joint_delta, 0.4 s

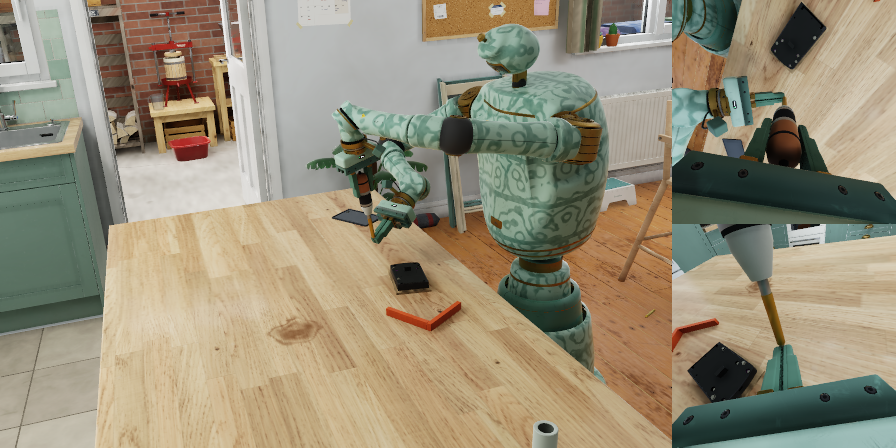R joints 69 42 -96 124 14 -67 -82, 503 -59 843, 76 42 -49, 49 -87 0, 2. L joints 110 0 -92 56 148 -113 19, 544 -38 1002, -18 -12 -98, 95 24 -20, 34. Torso joints 259. Base. Camera 1096 1550 1566, -26 -89 -37, -95 31 -6

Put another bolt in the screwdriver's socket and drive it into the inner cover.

R499500500501498500501498 L502501501505503500504466 B500500500
